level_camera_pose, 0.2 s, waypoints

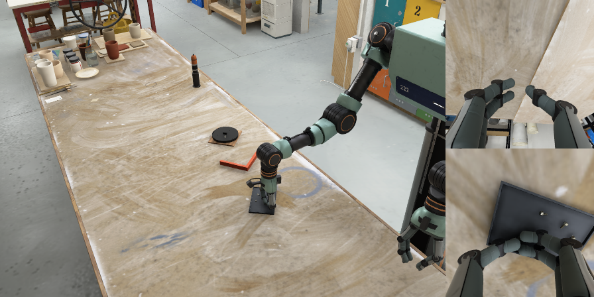R 111 1103 1204, 0 100 -1, -20 1 98, 0, tips 0 -8 129, 12 9 131, -12 5 130. L 442 882 730, -27 93 -25, 61 -4 -79, 17, tips 0 18 146, 12 -16 146, -12 -16 146. Base. Camera 1108, -3 57 82, 100 6 0
R528776551500600499480501598000t500500500i500500500m500500500 L610721432473593475561496421017t500500500i500500500m500500500 B500500500

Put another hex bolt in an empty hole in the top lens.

R528775551i500499500m500499500 L610721433473593475561496421017i500501500
